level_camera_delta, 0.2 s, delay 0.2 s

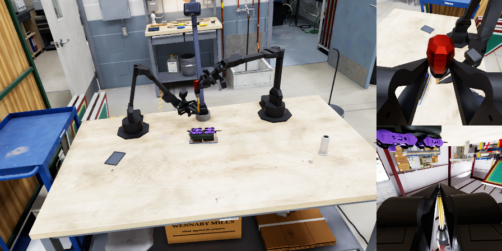R -17 858 1548, 68 -2 -74, 74 0 68, 2. L -5 691 1543, -81 57 -14, -17 -1 98, 30. Camera 1003, -5 52 85, 100 9 0

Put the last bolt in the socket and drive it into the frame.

R500500500500500500498 L500493500500500500490
